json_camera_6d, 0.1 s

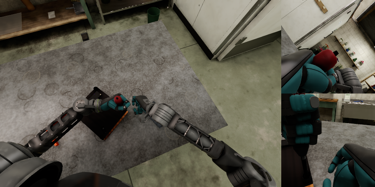R -39 79 660, -48 43 77, -24 -90 35, 7, tips 18 32 107, 18 63 108, 7 43 74, -10 40 66. L -47 73 524, 83 50 -23, -55 79 -28, 0, tips 35 -62 103, 19 -36 70, 6 -35 70, -9 -32 64. Base. Camera 738, 0 -36 -93
{"right": {"position": [-0.039, 0.079, 0.660], "rotation": [-0.842, 0.015, -0.539, -0.242, -0.904, 0.353], "gripper": 0.007, "thumb": [0.018, 0.032, 0.107], "index": [0.018, 0.063, 0.108], "middle": [0.007, 0.043, 0.074], "ring": [-0.010, 0.040, 0.066]}, "left": {"position": [-0.047, 0.073, 0.524], "rotation": [-0.037, -0.357, -0.933, -0.552, 0.786, -0.279], "gripper": 0.000, "thumb": [0.035, -0.062, 0.103], "index": [0.019, -0.036, 0.070], "middle": [0.006, -0.035, 0.070], "ring": [-0.009, -0.032, 0.064]}, "base": [0.000, 0.000, 0.000]}

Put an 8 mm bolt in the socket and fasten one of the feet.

{"right": {"position": [-0.039, 0.079, 0.661], "rotation": [-0.842, 0.015, -0.539, -0.242, -0.904, 0.353], "gripper": 0.007, "thumb": [0.018, 0.032, 0.107], "index": [0.018, 0.063, 0.108], "middle": [0.007, 0.044, 0.074], "ring": [-0.010, 0.040, 0.066]}, "left": {"position": [-0.048, 0.073, 0.525], "rotation": [-0.040, -0.359, -0.933, -0.553, 0.785, -0.279], "gripper": 0.000, "thumb": [0.035, -0.064, 0.103], "index": [0.022, -0.046, 0.056], "middle": [0.006, -0.043, 0.058], "ring": [-0.010, -0.042, 0.055]}, "base": [0.000, 0.000, 0.000]}
